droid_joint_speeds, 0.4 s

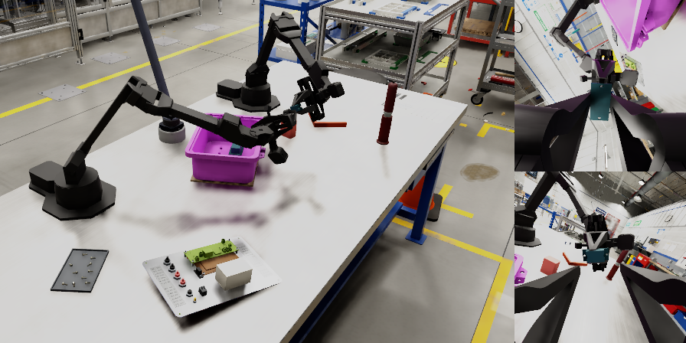R joints 36 38 75 106 56 33, 476 31 215, 2 100 0, 87 -1 50, 47. L joints 23 26 95 102 71 -63, 467 96 216, -1 -100 0, 50 -1 -87, 20. Camera 1162 -1195 852, -47 72 -52, 83 56 3

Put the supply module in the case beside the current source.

[0.10, 0.08, -0.11, 0.09, -0.09, -0.04, 0.29, 0.00, 0.00, 0.00, 0.00, 0.00, 0.00, 0.85]
